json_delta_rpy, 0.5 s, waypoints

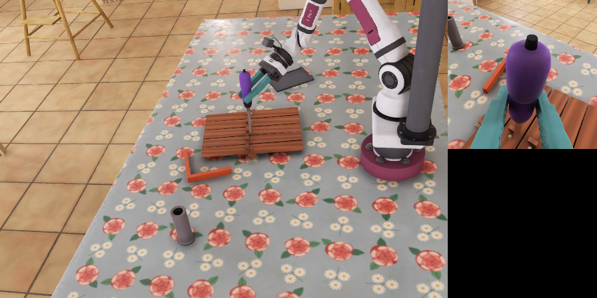R 422 -79 164, 65 60 -46, 64 -77 -9, 29. Camera 111 1071 959, 26 -73 -64, -97 -22 -14

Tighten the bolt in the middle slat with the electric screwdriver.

{"arm": {"position": {"x": 0.7, "y": -1.4, "z": 2.5}, "rotation": {"roll": -5.8, "pitch": -1.1, "yaw": 0.2}, "grip": 0.25}}
